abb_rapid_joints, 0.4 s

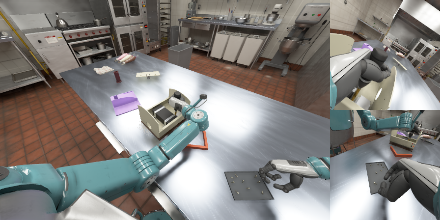R joints 47 59 -44 84 112 -85 -50, 408 -302 37, -47 15 -87, 31 95 0, 2, tips 18 34 106, 18 59 108, 6 43 74. L joints 42 -16 -27 72 -76 -84 151, 662 143 151, 94 20 -27, 19 -98 -4, 0, tips 15 -43 122, 21 -47 125, 5 -42 122. Torso joints 230. Base. Head 21 45. Camera 176 29 527, 66 26 -70, 36 -93 0
T_ROB_R: MoveAbsJ [47.2,58.6,-44.2,84.4,112.1,-85.5,-50.2], vmax, fine, tool0;
T_ROB_R: g_MoveTo 2.2;
T_ROB_R: Set_thumb [17.8,34.0,106.4];
T_ROB_R: Set_index [18.2,59.3,108.0];
T_ROB_R: Set_middle [6.5,43.2,73.7];
T_ROB_L: MoveAbsJ [42.1,-16.2,-26.5,71.6,-76.1,-84.1,150.8], vmax, fine, tool0;
T_ROB_L: g_MoveTo 0.0;
T_ROB_L: Set_thumb [15.1,-43.2,122.4];
T_ROB_L: Set_index [21.2,-47.5,124.6];
T_ROB_L: Set_middle [4.8,-41.7,121.8];
Set_torso [230.2];
Set_base [0.0,0.0,0.0];
Set_head [21.2,44.6];

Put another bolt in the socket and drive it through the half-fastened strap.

T_ROB_R: MoveAbsJ [47.1,58.7,-44.2,84.5,112.1,-85.4,-50.2], vmax, fine, tool0;
T_ROB_R: g_MoveTo 2.3;
T_ROB_R: Set_thumb [17.9,34.5,106.4];
T_ROB_R: Set_index [18.1,59.0,107.8];
T_ROB_R: Set_middle [6.4,43.8,73.8];
T_ROB_L: MoveAbsJ [43.8,-14.7,-28.9,72.7,-73.2,-86.5,149.6], vmax, fine, tool0;
T_ROB_L: Set_thumb [28.9,-75.1,104.4];
T_ROB_L: Set_index [17.3,-12.8,100.8];
T_ROB_L: Set_middle [4.9,-34.7,116.7];
Set_head [21.1,44.6];
